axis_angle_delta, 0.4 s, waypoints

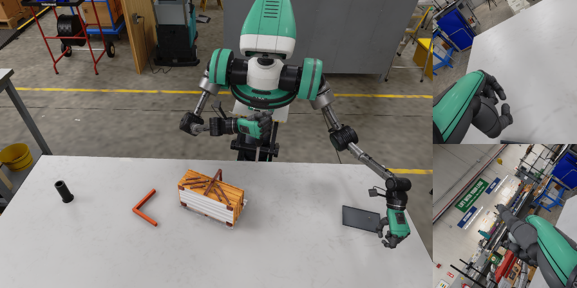R 442 87 431, -61 76 22, 79 60 13, 0, tips 68 94 79, 21 33 68, 5 30 59, -11 27 55, -27 34 66. L 602 545 47, 11 -17 -98, -93 -38 -4, 1, tips 17 -35 106, 18 -58 108, 7 -44 74, -10 -40 66, -21 -39 60. Base. Camera 1273 101 1053, -70 -19 -69, -26 97 -1

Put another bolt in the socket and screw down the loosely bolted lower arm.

right position: 0.0 0.0 0.1; rotation: -0.70 -0.71 0.08 0.3; thumb: -0.3 0.1 0.0; index: 0.1 0.1 -0.6; middle: 0.0 0.3 -0.2; ring: 0.0 0.2 -0.3; little: 0.0 0.1 -0.4
left position: -2.9 -0.8 -0.1; rotation: -0.02 0.03 -1.00 31.0; gripper: 0.1; thumb: 0.0 0.0 0.0; index: 0.0 0.0 0.0; middle: 0.0 0.0 0.0; ring: 0.0 0.0 -0.1; little: 0.0 0.0 0.0
base: 0.0 0.0 0.0
